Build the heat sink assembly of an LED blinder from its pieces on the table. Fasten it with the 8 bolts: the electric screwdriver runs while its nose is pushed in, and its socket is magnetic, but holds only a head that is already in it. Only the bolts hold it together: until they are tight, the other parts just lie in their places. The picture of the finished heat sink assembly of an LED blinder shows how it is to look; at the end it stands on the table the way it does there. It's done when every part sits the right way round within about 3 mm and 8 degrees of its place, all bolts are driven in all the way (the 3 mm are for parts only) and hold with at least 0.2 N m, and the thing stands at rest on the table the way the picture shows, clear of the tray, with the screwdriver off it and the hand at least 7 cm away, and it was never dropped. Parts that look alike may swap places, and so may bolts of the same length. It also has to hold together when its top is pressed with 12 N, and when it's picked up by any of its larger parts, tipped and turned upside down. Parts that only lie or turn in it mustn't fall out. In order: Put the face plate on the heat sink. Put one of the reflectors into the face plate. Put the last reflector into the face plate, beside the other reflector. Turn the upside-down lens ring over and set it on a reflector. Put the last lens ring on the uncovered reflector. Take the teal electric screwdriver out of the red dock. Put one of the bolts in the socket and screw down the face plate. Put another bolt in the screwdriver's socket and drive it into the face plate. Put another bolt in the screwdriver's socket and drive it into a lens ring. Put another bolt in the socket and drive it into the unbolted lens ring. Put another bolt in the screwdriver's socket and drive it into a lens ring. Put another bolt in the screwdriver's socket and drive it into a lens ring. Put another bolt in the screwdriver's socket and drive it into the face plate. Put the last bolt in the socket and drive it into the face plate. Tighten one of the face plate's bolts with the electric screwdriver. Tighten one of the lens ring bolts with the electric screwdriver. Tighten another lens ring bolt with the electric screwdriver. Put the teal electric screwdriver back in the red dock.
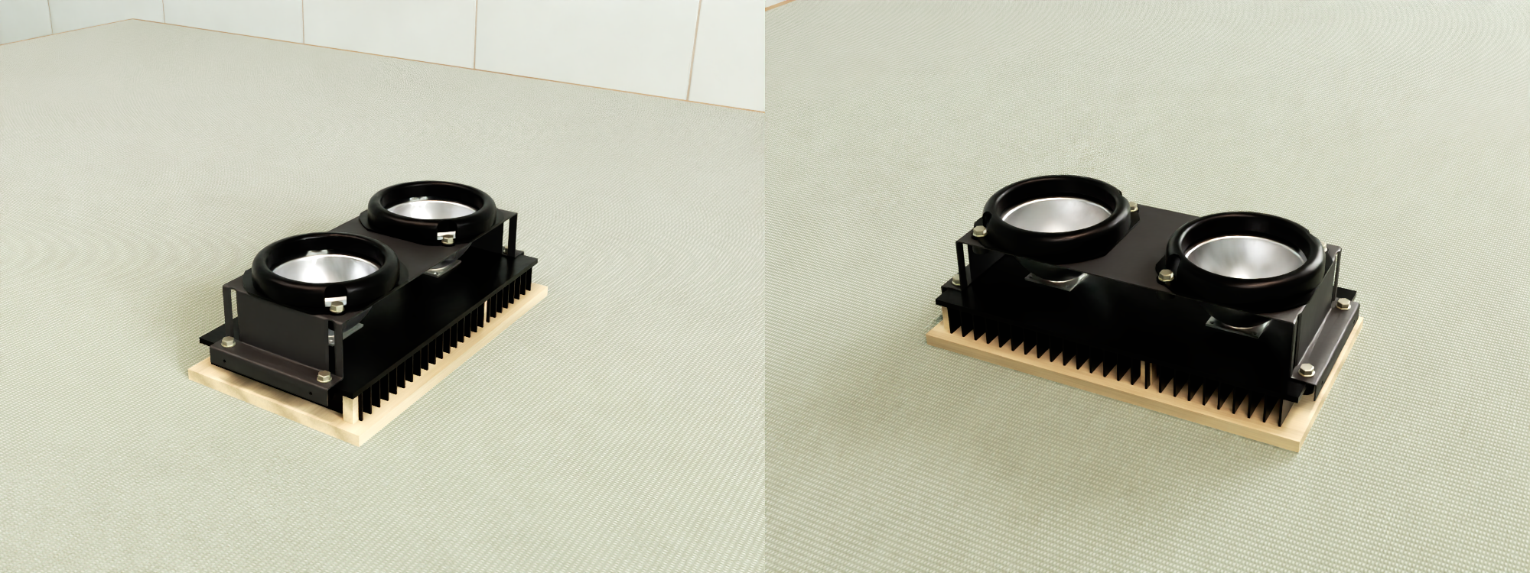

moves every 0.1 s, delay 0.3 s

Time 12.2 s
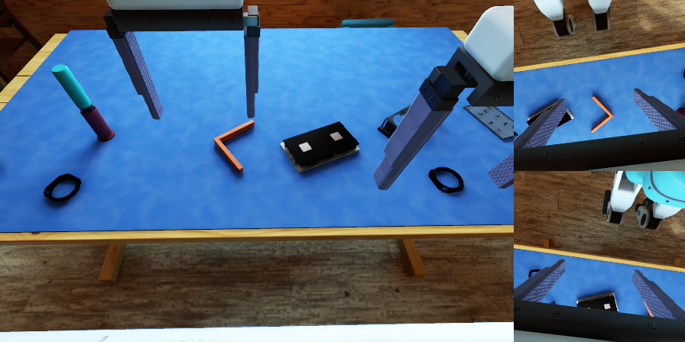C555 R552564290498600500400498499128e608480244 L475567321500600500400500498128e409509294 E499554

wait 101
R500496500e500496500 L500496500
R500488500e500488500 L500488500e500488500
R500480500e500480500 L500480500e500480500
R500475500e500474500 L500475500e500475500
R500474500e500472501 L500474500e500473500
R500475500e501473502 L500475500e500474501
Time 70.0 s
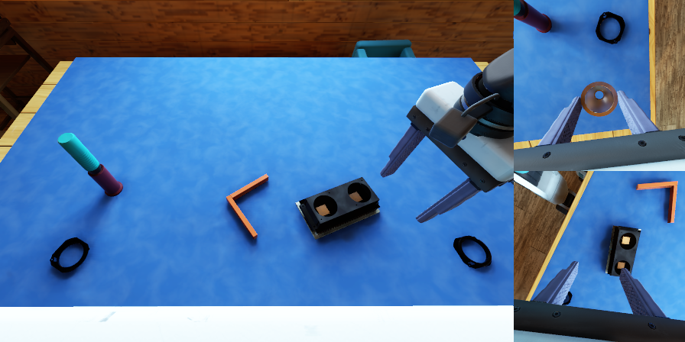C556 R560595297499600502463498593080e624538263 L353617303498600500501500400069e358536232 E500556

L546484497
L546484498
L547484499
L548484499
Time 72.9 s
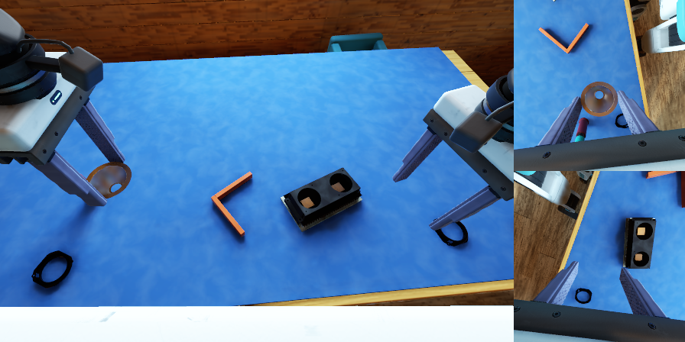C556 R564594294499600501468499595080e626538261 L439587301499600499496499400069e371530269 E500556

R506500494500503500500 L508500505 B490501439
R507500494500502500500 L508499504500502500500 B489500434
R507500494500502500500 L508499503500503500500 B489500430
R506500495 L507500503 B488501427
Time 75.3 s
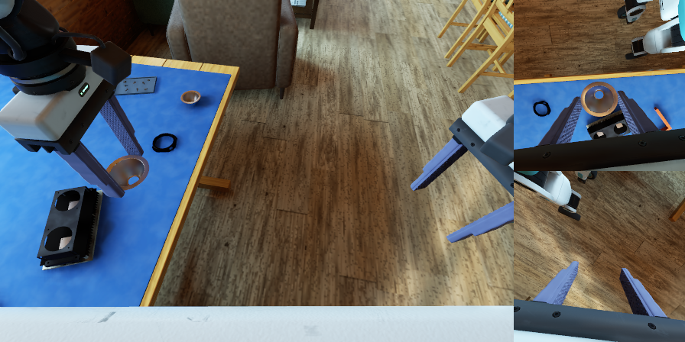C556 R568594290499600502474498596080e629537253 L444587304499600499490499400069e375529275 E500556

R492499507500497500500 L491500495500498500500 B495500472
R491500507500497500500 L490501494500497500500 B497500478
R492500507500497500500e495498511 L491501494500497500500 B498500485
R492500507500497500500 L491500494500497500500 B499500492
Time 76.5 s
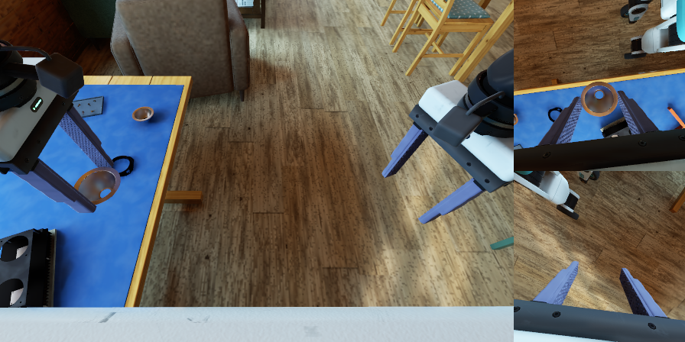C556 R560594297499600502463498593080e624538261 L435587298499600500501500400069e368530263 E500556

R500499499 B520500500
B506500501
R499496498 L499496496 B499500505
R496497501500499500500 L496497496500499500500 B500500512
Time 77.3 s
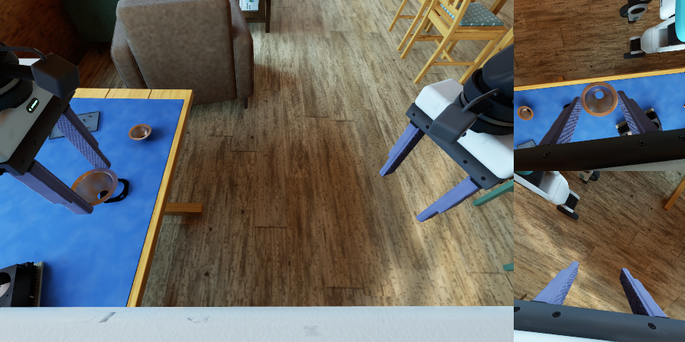C556 R558594298499600501462498593080e624538264 L434587297499600499502499400069e368530266 E500556

R491500506500497500500 L491500494500497500500 B508500545
R491500506500497500500 L492501494499497500500 B509501550
R492500505500497500500 L493500493499497500500 B509501556
R492500505501497500500 L493500493500498500500 B510501561
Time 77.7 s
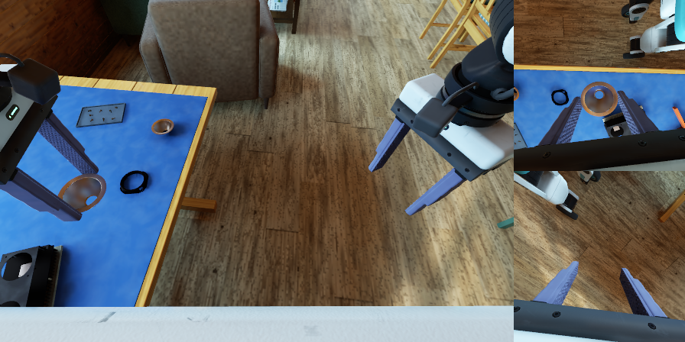C556 R555594301499600501458499591080e622538267 L430587294499600500506500400069e366531262 E500556

R493500504501498500500 L493500494500498500500 B511500565
R494500504500498500500 L495500495500498500500 B512500569
R494500504500498500500 L496500495500498501500 B512501573
R494500503 L495500496500498501500 B512501576
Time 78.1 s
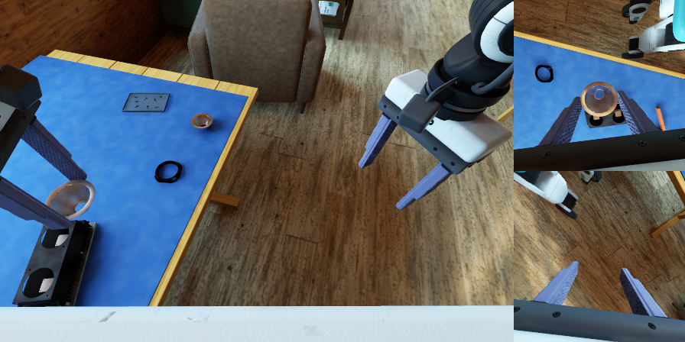C556 R551594303499600502454498589080e620539269 L427587291499600499510500401069e364531258 E500556

R494500503500499500500 L494500496500498500500 B513501578
R496500502500498500500 L496500496 B513501581
R497500502 L498500497500499500500 B514501582
R497499501 L498500498 B514501583
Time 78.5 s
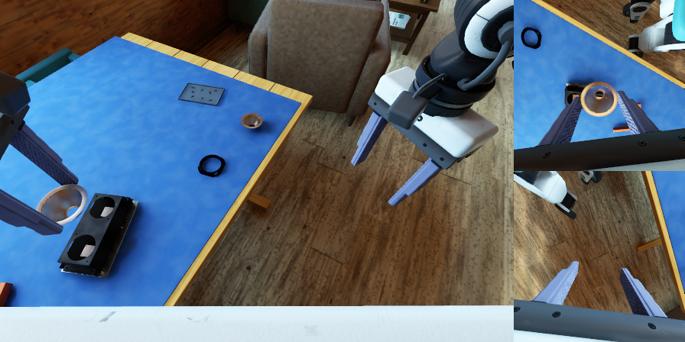C556 R549594305499600501452499588080e615539277 L425587289499600499514500401069e362532252 E500556

R498500501 L498500499 B514501583
R498500501 B514501583
R499500500 B514501582
R501500499 B513501581
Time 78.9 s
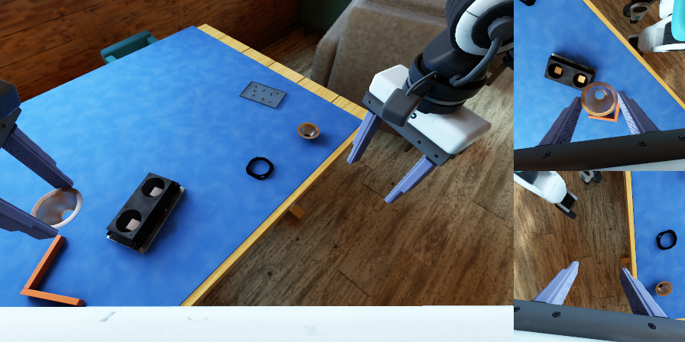C556 R547594305499600501451499587080e616539273 L424587288499600499515500401069e363532254 E500556

L501500501 B513501579
R502500498 L502500501 B512501577
R503500498 L503500502499501500500 B512501574
R504500498500501500500 L503500503 B512501570
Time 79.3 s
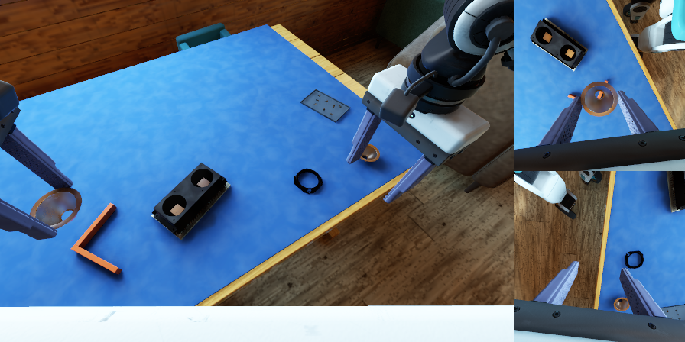C556 R547594305499600501451499587080e616539273 L424587288499600499515500401069e362532253 E500556

R505500498500502500500 L504500504500502500500 B511501565
R506500497500502500500 L505500504 B510501561
R506499496501502500500 L505500504500502500500 B509500557
R506499496501502500500 L505500505500502500500 B509500552
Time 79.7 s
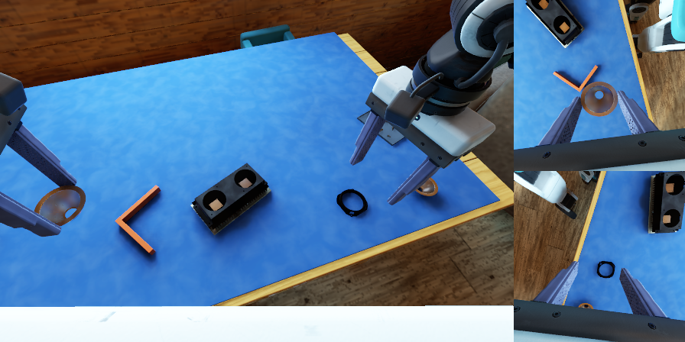C556 R549594304499600501452499588080e617539273 L425587289499600499513499401069e363532254 E500556

R507500496500502500500 L506500506500502500500 B508500546
R508501496500503500500 L507500506500502500500 B507500539
R508500495500503500500 L507500506500503500500 B505500533
R508500494500503500500 L507499506500503500500 B504500527
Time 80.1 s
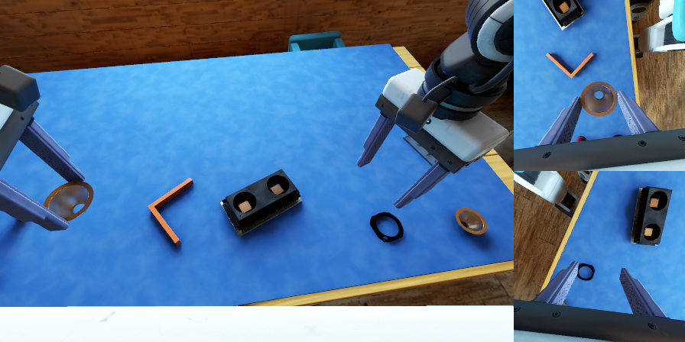C556 R551594303499600502454498589080e619539271 L428587292499600499510499401069e364532257 E500556

R508500494500502500500 L507499506500503500500e504495509 B503500521
R509500495500502500500 L508500506500503500500 B502500514
R509500494500503500500 L509500507501503500500 B501500507
R509500493500503500500 L509500507501503500500
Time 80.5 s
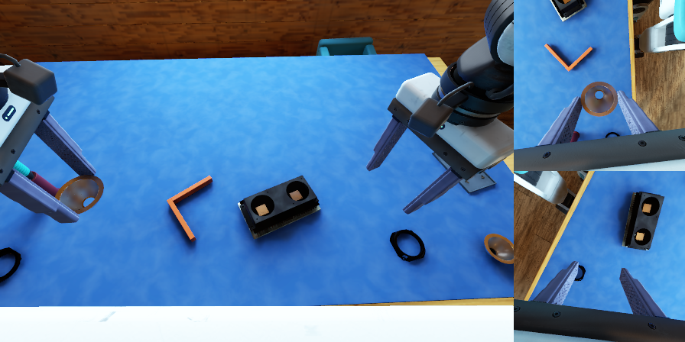C556 R555594300499600502458498591080e621539269 L431587294499600499506499400069e366531261 E500556

R508500494500503500500 L508500505500502500500
R505500496 L505500504500501500500
R503503498 L503503502500501500500
hold
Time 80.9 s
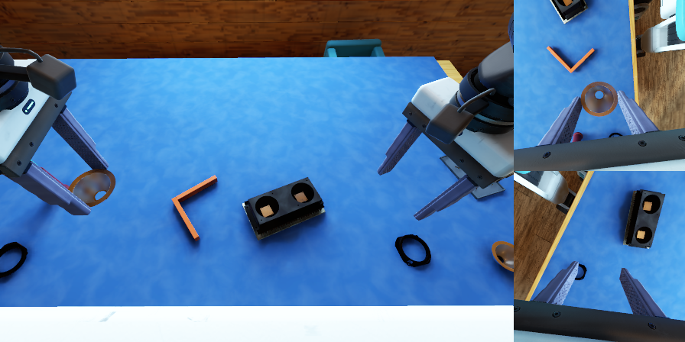C556 R559594298500600502463498593080e624538264 L434587297499600499501499400069e368530265 E500556

hold
hold
hold
hold
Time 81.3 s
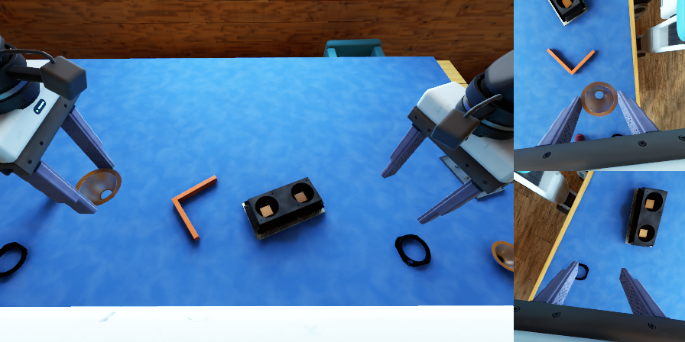C556 R560595297500600502463498593080e624539263 L435588298499600499501499400069e369530266 E500556

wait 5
L501500500
L506500501500499500500
L512503503500498500500
L523509506500497500500
L532515509500495500500
L539518510500493500500
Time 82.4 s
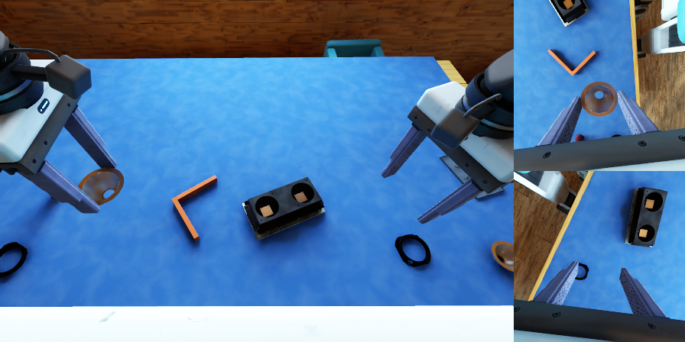C556 R560595297500600502463498593080e624539264 L437588298499600500502500400069e369530267 E500556

L543519511500493500500
L544520511500493500500
L544520511501493499500e536505530
L544521511501493499500
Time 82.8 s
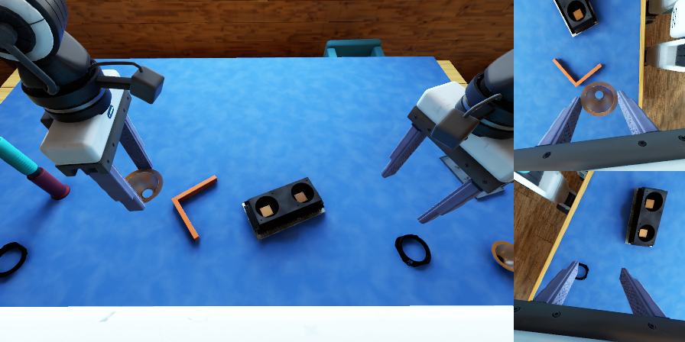C556 R560595297500600502463498593080e624539264 L452594302498600499510499401069e378531280 E500556

L544521512500493499500
L544521512500493499500
L544520511501493500500
L544520511501492500500
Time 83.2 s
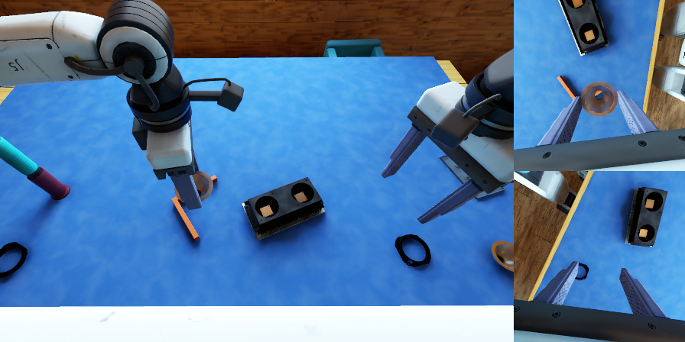C556 R560595297500600502463498593080e624539264 L474605308498600498522499403069e400536296 E500556

L544522511501492499500
L541523510501493499500
L537523510501495499500
L524527506501497499500
